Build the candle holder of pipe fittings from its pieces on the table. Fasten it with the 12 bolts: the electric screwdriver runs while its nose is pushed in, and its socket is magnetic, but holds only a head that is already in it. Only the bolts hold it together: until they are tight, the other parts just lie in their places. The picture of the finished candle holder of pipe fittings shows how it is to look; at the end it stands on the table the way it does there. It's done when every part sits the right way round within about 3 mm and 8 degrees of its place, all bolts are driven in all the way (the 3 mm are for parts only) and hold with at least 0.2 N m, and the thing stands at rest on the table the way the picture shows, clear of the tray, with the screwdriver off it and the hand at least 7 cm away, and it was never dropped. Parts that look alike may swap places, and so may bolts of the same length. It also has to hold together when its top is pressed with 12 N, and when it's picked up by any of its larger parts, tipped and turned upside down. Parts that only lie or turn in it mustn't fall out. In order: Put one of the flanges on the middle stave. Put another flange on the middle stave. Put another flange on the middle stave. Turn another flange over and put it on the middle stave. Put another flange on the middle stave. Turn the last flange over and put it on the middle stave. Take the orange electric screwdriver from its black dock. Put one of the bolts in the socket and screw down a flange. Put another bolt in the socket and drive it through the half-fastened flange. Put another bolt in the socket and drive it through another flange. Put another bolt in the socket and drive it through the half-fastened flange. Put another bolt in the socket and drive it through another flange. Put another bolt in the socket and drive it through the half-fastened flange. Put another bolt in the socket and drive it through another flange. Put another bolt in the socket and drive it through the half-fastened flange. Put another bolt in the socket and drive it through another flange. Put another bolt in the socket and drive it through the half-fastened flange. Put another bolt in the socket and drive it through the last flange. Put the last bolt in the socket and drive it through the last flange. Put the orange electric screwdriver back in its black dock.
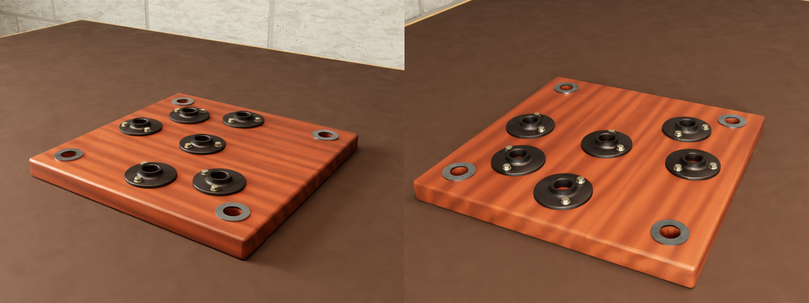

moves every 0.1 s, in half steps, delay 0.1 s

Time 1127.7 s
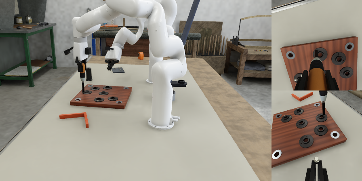C520 R454612660475566429409509541003e549504695 L420600605500600501527499596031e506512547

R484488437482484518500 L504516498
R490490455488490514500 L504516498
R495488472491494509500
R497486488 L504516498
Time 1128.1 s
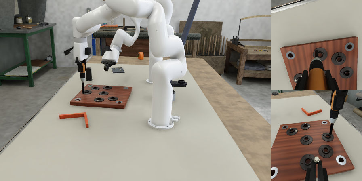C520 R451610646476552418404501529003e540503693 L420600605500600501527499596031e506512547

R498488498
L504516500
hold
R500500500
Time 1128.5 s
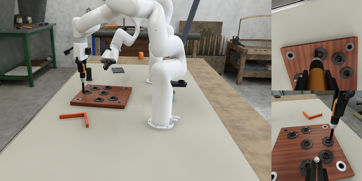C520 R450607645476550417404500528003e541503694 L420600605500600501527499596031e505512547

L504516498
hold
L504510498
L504502500
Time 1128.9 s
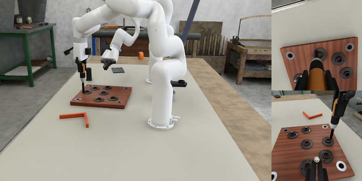C520 R450607645476550417404500528003e541503694 L420601606500600501527499596031e505512547

L502496500
L502494500
L502486500
L502476500
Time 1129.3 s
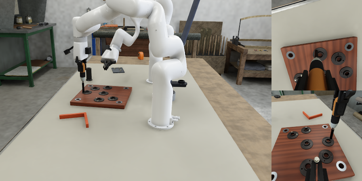C520 R450607645476550417404500528003e541503694 L420600606500600501527499596031e506512547

L500468500498500498500
L498470498
L498474498
L498480500
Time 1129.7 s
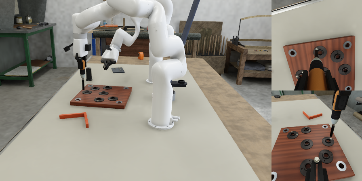C520 R450607645476550417404500528003e541503694 L421595605501600500528499596031e506511546

L500488502
hold
hold
hold
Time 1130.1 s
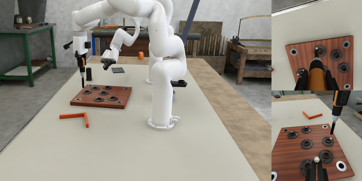C520 R450607645476550417404500528003e541503694 L420592605500600500527499596031e506511545

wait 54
L500496500
L500486500
L500472504
L505452511500502500500
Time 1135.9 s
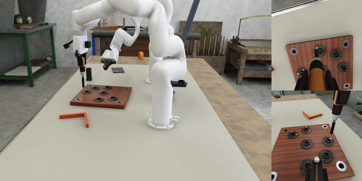C520 R450607645476550417404500528003e541503694 L420590605500600500527499596031e506511545

L519442522500504500500
L533436538500506500500
L542440549500508500500
L547448557500510500500
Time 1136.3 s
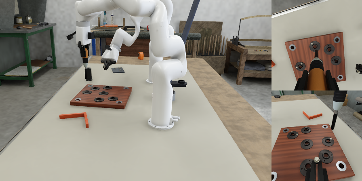C520 R450607645476550417404500528003e541503694 L426577612500600501531499595031e508510545

L552450564500510500500
L555452568500510500500
L554456564500510498500e507508527
L554454560500510498500
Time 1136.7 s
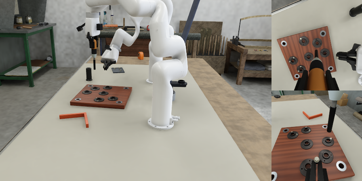C520 R450607645476550417404500528003e541503694 L437567625500600501538499593031e510510547

L552458558500510500500
L545478553
L533498542500504500500
L524508527
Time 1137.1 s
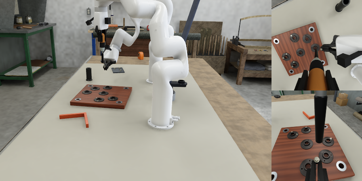C520 R450607645476550417404500528003e541503694 L448561637501600501543499590031e511513553

L512510515
L503508506500500500500
hold
hold
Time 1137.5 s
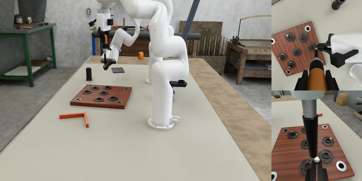C520 R450607645476550417404500528003e541503694 L450563640501600501544499590031e511513555

hold
hold
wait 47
R502498498498498498500
R503494496496498499500
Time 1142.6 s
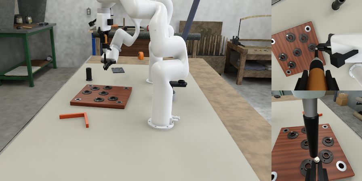C520 R450607645476550417404500528003e541503694 L450563640501600501544499590031e511513555

R504490498494500499500
R504490498494500497500
R504490500
R500492502
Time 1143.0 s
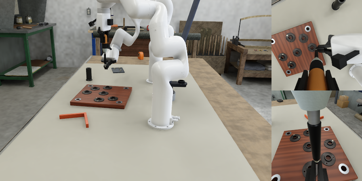C520 R451605644478547415404503527003e541503694 L450563640501600501544499590031e511513555

R500494500
R500494500
R500494500
R500494500
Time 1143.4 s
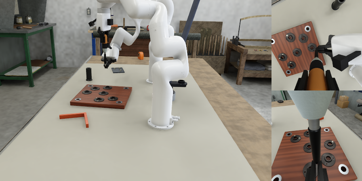C520 R451604644478547415404503527003e543504694 L450563640501600501544499590031e511513555

hold
hold
hold
hold
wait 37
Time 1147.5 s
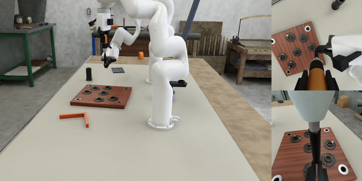C520 R451603644478547415404503527003e543504695 L450562640501600501544499590031e511513555

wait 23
R500500500500500500514
R500500500500500500505
hold
hold
R500500502
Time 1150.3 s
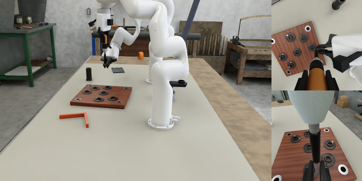C520 R451603644478548415404503527011e543504695 L450563640501600501544499590031e511513555

R503500512
R507500525 L500496500
R510504549502502498500 L498490496
R511506569505506493500 L493484489
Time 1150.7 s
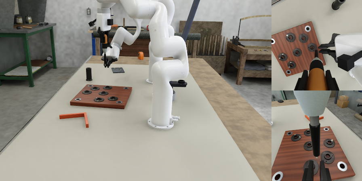C520 R452603648477548415404503527011e544504695 L450562640501600501544499590031e511513555

R510512581512510486500 L482498470
R507516590518516480500 L470522451
R503518590519520477500 L462542436
R501520591521520475500 L461548428
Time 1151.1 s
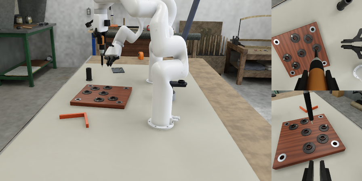C520 R454606667475558423408511538011e550505695 L445565632501600501544499590031e512512551

R501520589521520475500 L461548428
R501520593523522475500 L461554426
R501518593523522475500 L461552426
R503518590521520475500 L463548428
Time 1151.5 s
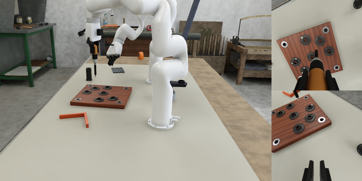C520 R455610687476574437418520554011e551505692 L436577616501600501544499590031e513508544

R503518590521520475500 L473544447
R502520595523520475500 L484546466
R501518591523520475500 L490544483
R501516589521520475500 L493544491
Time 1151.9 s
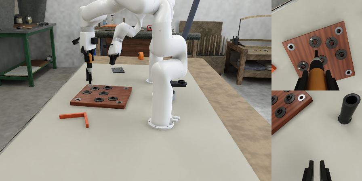C520 R456614707482586453432524570011e545503691 L431587606501600501544499590031e513507540

R501516591521520475500 L496536497
R501518593523522475500 L498526498
R501518593523522475500 L498512500
R503518590521520475500 L500504500
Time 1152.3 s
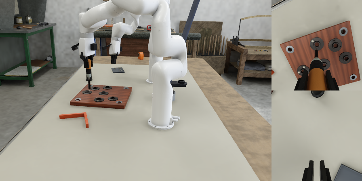C520 R457618727492595469449523583011e535503692 L430594605501600501544499590031e511508541

R503518590521520475500
R501516591523520475500
R501516589523520477500
R501516591523522477500
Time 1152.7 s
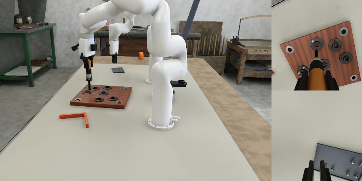C520 R457622747506599484467517593011e522504695 L430595605500600501544499590031e511508541

R503516588521522475500
R503516586521520475500e427528515
R503522574518516480500
R501526556514512484500
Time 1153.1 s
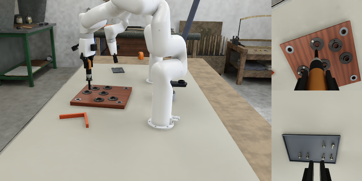C520 R458625766523597497484507599011e507510700 L430595605501600501544499590031e511508541

R501534538511508491500
R500540518507504495500
R501538508
R500530502
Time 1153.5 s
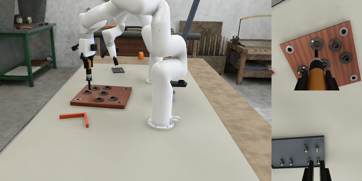C520 R459633773529596501490501600011e497515702 L430595605501600501544499590031e511508541

R502518500
R502508498
hold
hold
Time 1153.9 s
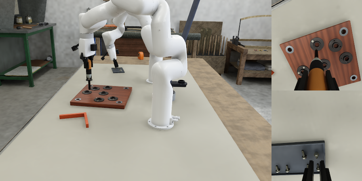C520 R459636773529596502490501600011e495517703 L430595605501600501544499590031e511508541

hold
hold
hold
hold
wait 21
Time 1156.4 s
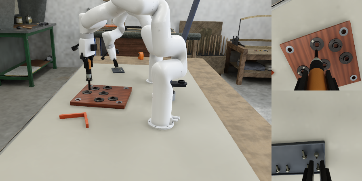C520 R459636773529596502490501599011e495517703 L430595605501600501544499590031e511508541

hold
hold
hold
hold
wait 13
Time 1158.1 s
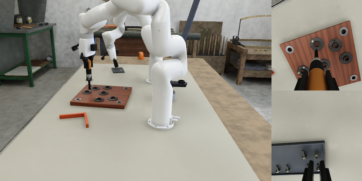C520 R459636773529596502490501599011e495517703 L430595605501600501544499590031e511508541

hold
hold
hold
hold
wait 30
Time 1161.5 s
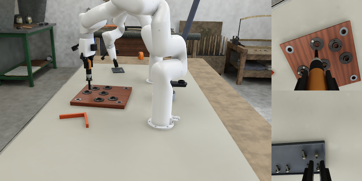C520 R459636773529596502490501599011e495517703 L430595605501600501544499590031e511508541

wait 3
R500504500 L500502500
R500508500502496500500 L502506500
R502510500502494500500 L502508498
R500510500 L500506500
R502506500500498500497 L500504500
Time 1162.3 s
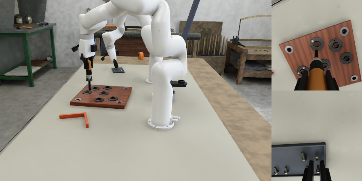C520 R459638773529596503488500599011e495517703 L430596605501600501544499590031e511508541

L500504500
R502504498500500500505 L500502500
R502506498 L500502500
R500508500 L498502500
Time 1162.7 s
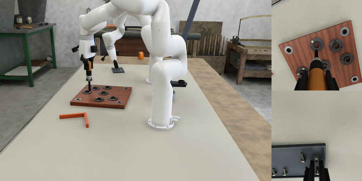C520 R459638773529596504487500599005e495517703 L430597605500600501544499590031e511508542

hold
R500502502 L500498500
hold
R500502502500500500495
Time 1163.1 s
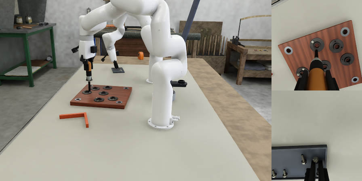C520 R459639773529596504487500599005e494518703 L430597605501600501544499590031e511508542

hold
hold
hold
hold
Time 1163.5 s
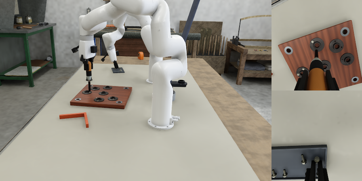C520 R459639773529596503487501599004e494518703 L430597605501600501544499590031e511508542

hold
hold
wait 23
R500496500 L500500500
R500486500 L500506500
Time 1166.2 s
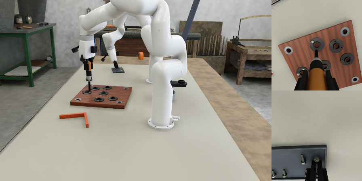C520 R459639773529596503487500599003e494518703 L430597605501600501544499590031e511508542

R500468496500500502500 L500510500
R501448490497498504500 L502512500
R498440470493492509500 L502512498
R494448438486486514500 L504516498
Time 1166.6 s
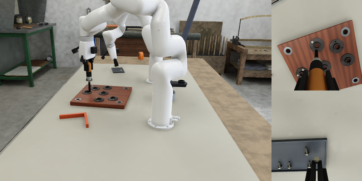C520 R459633772527596503486501599003e499514702 L430599605501600501544499590031e511508542

R493468412482482518500 L504516498
R493480408480480521500
R492488406479480523500 L504514498
R492490402479480523500
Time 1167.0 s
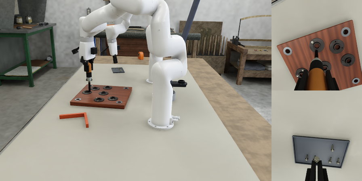C520 R458624755514599495473509596003e514507697 L430599605500600501544499590031e511508542

R496488406481480523500
R496488404479480523500
R495488408479480523500 L504514498
R492488406479480523500
